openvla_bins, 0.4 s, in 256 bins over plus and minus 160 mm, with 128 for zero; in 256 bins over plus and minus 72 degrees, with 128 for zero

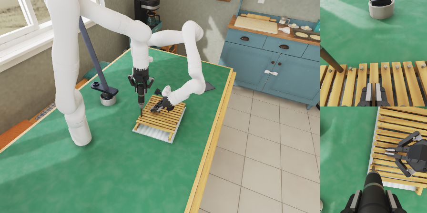R -100 -91 1042, -5 74 67, 98 15 -9, 36. L -38 14 1193, -73 37 57, 32 -55 77, 4. Camera 889, 5 -74 -67

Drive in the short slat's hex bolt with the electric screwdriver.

128 123 124 128 128 128 77 128 128 128 128 128 128 21
